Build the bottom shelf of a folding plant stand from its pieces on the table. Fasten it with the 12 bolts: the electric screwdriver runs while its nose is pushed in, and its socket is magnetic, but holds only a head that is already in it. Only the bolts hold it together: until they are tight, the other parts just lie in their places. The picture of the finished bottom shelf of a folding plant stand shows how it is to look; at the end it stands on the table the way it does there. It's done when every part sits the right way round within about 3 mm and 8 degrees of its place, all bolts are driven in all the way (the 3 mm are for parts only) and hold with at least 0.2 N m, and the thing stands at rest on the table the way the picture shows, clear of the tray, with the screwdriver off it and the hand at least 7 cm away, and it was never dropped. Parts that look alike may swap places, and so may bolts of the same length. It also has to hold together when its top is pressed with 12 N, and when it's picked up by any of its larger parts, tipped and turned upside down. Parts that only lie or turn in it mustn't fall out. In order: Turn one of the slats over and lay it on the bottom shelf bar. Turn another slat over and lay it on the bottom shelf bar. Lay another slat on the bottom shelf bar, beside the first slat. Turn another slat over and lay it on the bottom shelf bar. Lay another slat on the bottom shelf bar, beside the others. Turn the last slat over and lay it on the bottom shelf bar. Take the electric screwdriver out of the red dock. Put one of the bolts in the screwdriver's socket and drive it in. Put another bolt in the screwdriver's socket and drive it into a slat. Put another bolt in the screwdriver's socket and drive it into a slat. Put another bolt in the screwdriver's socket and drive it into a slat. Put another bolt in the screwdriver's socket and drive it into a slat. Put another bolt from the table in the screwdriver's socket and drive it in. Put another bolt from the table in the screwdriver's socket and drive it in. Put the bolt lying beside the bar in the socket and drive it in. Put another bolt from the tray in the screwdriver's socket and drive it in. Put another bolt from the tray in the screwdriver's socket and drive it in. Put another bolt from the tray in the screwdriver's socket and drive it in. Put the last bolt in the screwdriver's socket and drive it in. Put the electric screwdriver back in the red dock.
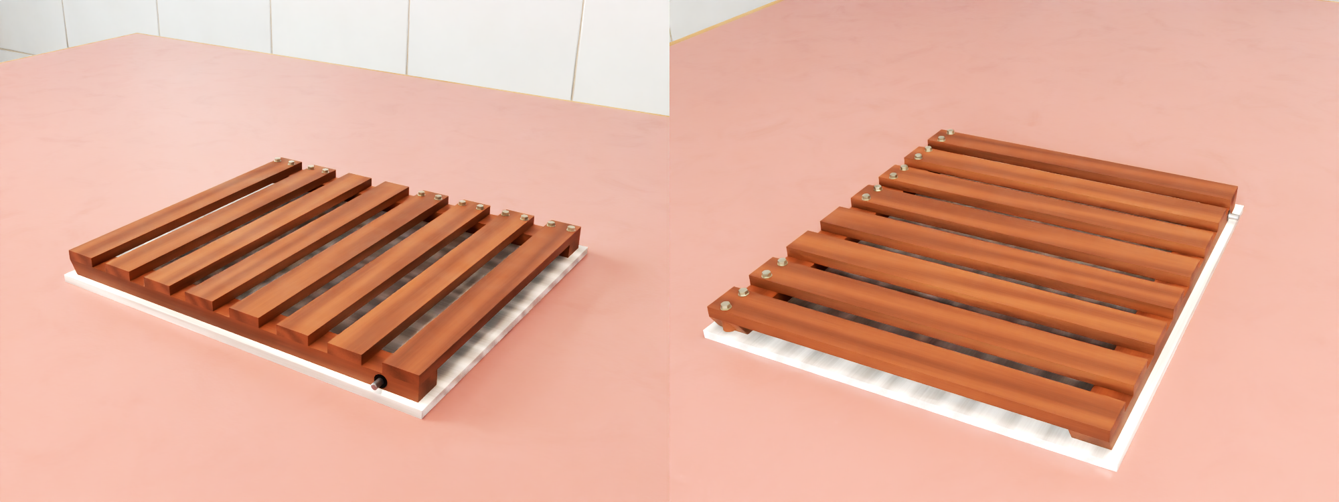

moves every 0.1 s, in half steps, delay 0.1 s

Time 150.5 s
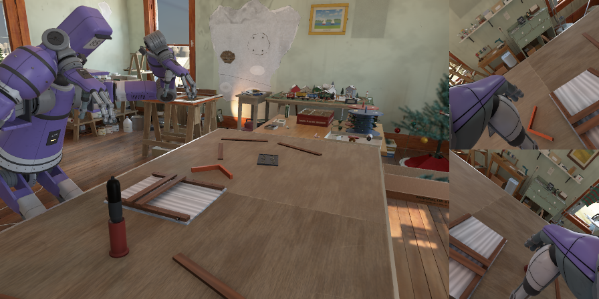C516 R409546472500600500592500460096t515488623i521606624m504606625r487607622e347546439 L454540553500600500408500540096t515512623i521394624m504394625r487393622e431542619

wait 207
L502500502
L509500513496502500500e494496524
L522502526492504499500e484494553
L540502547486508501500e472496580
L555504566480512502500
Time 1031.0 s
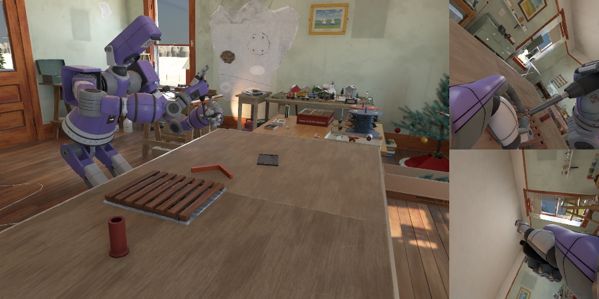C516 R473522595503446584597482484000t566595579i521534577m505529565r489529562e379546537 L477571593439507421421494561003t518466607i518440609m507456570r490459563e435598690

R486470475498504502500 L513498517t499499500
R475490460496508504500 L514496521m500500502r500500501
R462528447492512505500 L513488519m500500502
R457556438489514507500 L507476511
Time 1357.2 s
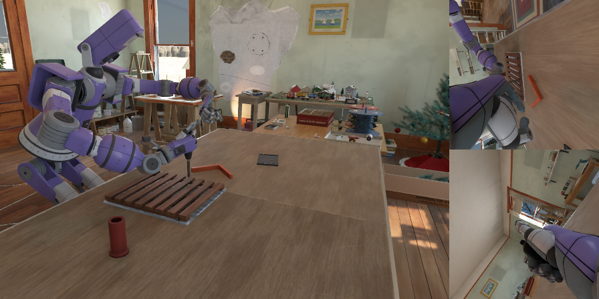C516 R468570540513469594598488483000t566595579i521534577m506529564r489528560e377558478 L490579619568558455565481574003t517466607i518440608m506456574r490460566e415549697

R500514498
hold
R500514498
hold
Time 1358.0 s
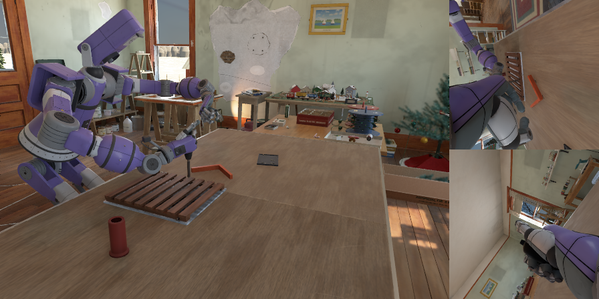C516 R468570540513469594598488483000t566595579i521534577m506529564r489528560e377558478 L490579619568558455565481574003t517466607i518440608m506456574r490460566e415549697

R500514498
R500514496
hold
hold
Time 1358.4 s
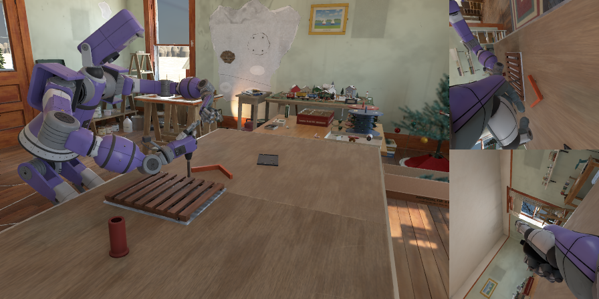C516 R468570540513469594598488483000t566595579i521534577m506529564r489528560e377558478 L490579619568558455565481574003t517466607i518440608m506456574r490460566e415549697

R500514498
hold
hold
hold
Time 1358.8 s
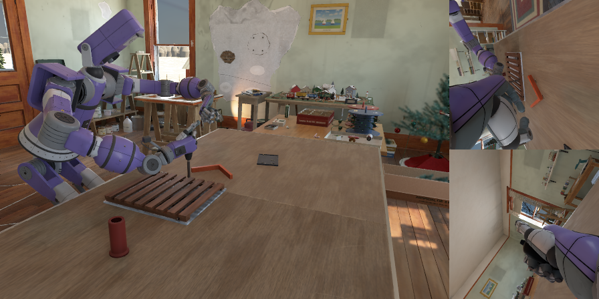C516 R468571540513469594598488483000t566595579i521534577m506529564r489528560e377558478 L490579619568558455565481574003t517466607i518440608m506456574r490460566e415549697

hold
hold
R498514498
hold
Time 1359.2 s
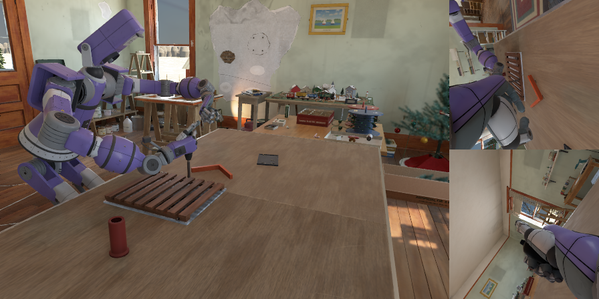C516 R468571540513469594598488483000t566595579i521534577m506529564r489528560e377559478 L490579619568558455565481574003t517466607i518440608m506456574r490460566e415549697

hold
hold
hold
R500514500
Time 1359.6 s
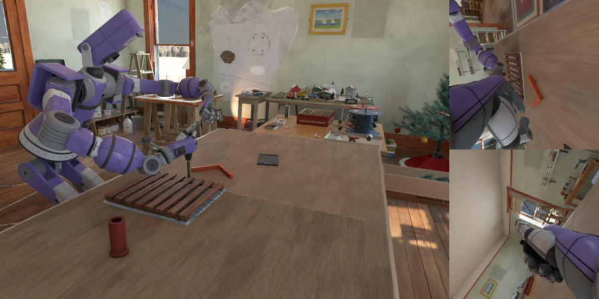C516 R468571540513469594598488483000t566595579i521534577m506529564r489528560e377559478 L490579619568558455565481574003t517466607i518440608m506456574r490460566e415549697

hold
hold
hold
hold
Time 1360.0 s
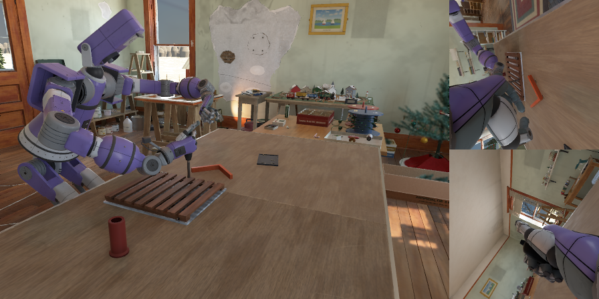C516 R468571540513469594598488483000t566595579i521534577m506529564r489528560e377559478 L490579619568558455565481574003t517466607i518440608m506456574r490460566e415549697

hold
hold
hold
hold
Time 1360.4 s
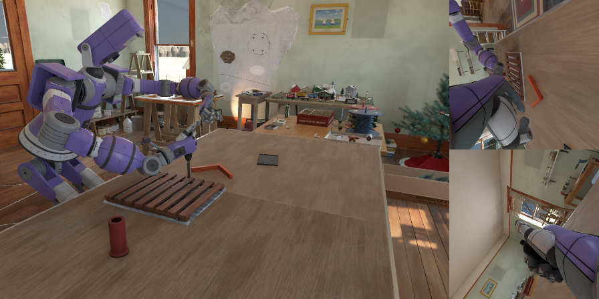C516 R468571540513469594598488483000t566595579i521534577m506529564r489528560e377559478 L490579619568558455565481574003t517466607i518440608m506456574r490460566e415549697

hold
hold
R500512498502502502500
Rr500501498
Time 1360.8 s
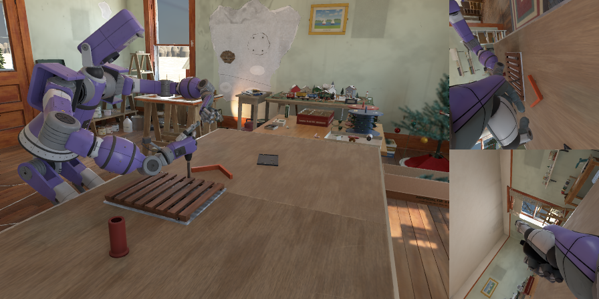C516 R468571540512469594598488483000t567595579i521534577m506529564r489528560e378559478 L490579619568558455565481574003t517466607i518440608m506456574r490460566e415549697

Rm500501497
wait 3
R500510498
R500506498502498502500
R500502498502496502500
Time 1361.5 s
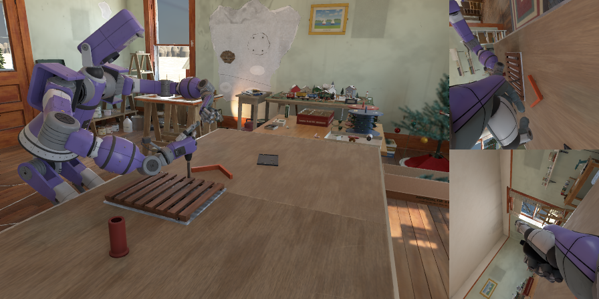C516 R468571540513469594598488482000t567595579i521534577m506529564r489528560e377559478 L490579619568558455565481574003t517466607i518440608m506456574r490460566e415549697

R498500498502496502500
R498500498502496502500
hold
R500504500
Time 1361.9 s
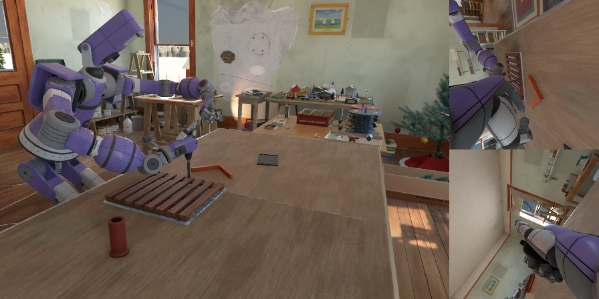C516 R468570540510468594598489486000t567595579i521534577m506529564r489528560e378558478 L490579618568558455565481574003t517466607i518440608m506456574r490460566e415549697

hold
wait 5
R500498498
R500494498
hold
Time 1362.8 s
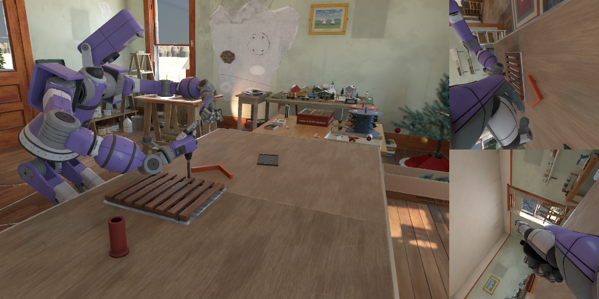C516 R468570540510468594598489486000t567595579i521534577m505529564r489528560e378558478 L490579618568558455565481574003t517466607i518440608m506456574r490460566e415549697

hold
hold
hold
hold
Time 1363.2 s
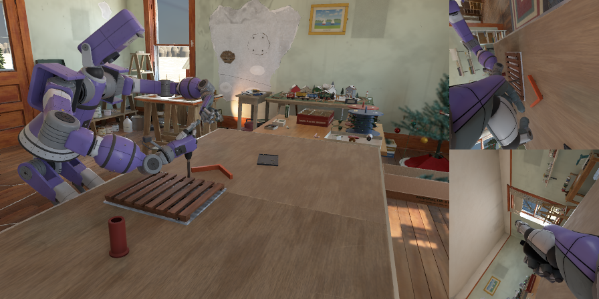C516 R468570540510467594598489486000t566595579i521534577m505529564r489528560e377558478 L490579618568558455565481574003t517466607i518440608m506456574r490460566e415549697

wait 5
R500498500
R500492500
R500482500
R500468500
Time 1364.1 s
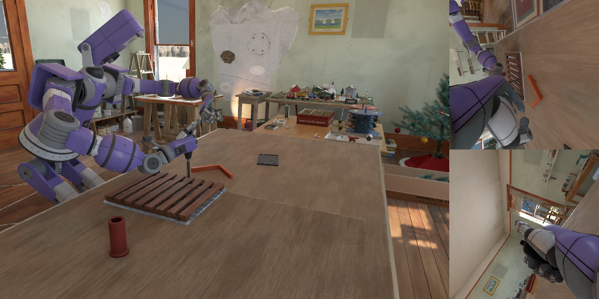C516 R468569540510468594598490486000t566595579i521534577m505529564r489528560e377558477 L490579618568558455565481574003t517466607i518440608m506456574r490460566e415549697

R500454502
R500456502
R500468502e498482496
R500482500
